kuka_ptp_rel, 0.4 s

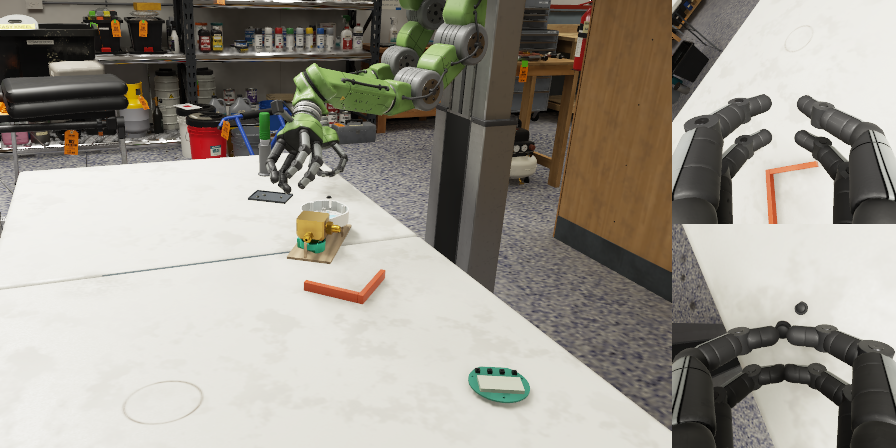R joints -2 -47 64 63 61 -103 58, 309 -71 813, -10 47 -88, 87 -38 -31, 5, tips 18 -11 131, 18 10 131, -18 6 129, -18 -6 129. L joints 16 -1 42 61 123 72 -96, 616 490 999, 44 68 -59, 53 -72 -44, 22, tips 18 19 147, 18 -19 147, -18 -19 147, -18 19 146. Torso joints 804. Base. Camera 949 1574 1355, -35 -86 -37, -93 36 3

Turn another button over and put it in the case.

R: PTP_REL {A1 0.62, A2 2.37, A3 1.14, A4 -4.71, A5 7.42, A6 -1.77, A7 5.49}
R: GRIP(0.0)
L: PTP_REL {A1 0.37, A2 0.75, A3 -6.19, A4 1.91, A5 3.06, A6 -23.12, A7 11.13}
L: GRIP(22.1)
